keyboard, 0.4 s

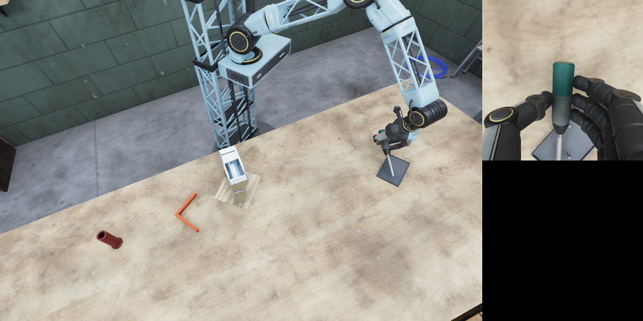R 575 897 678, -1 95 32, 100 0 2, 25, tips 0 -26 175, 30 23 178, 0 23 178, -30 23 178. Base. Camera 970, -8 82 56, 100 10 0

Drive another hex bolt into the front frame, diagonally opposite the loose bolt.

> a4 w2 q1 x15
